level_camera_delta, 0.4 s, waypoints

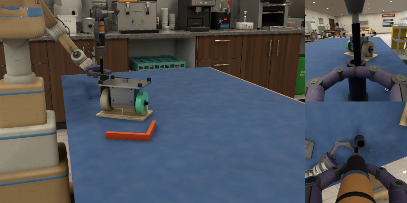R -226 139 1445, -1 100 0, -20 -1 -98, 30, tips 0 -24 146, 0 23 146. L -224 286 1446, 44 0 -90, -90 1 -44, 0, tips 0 6 128, 0 -4 129. Base. Camera 1139, 0 27 96, 100 0 0

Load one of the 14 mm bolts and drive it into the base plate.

R499487500500536499486t500525489i500465483 L498500505500500500514t500509501i500489501 B500500500
